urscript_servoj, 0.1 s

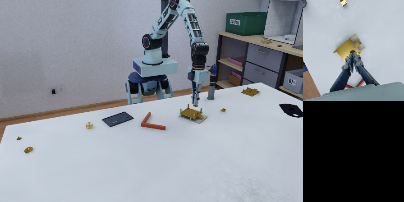R joints -20 40 -20 92 15 51 76, 565 48 108, -1 -1 -100, 99 14 -1, 3. Torso joints 313. Base. Camera 1583 -561 663, -85 30 -43, 34 94 -1
servoj([-0.3427, 0.6984, -0.3467, 1.6058, 0.2638, 0.8922, 1.3279])
rq_move(250)
set_torso([0.313])
set_base([0.000, 0.000, 0.0000])

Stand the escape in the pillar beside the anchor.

servoj([-0.3292, 0.7170, -0.3295, 1.6375, 0.2795, 0.8378, 1.3023])
rq_move(255)
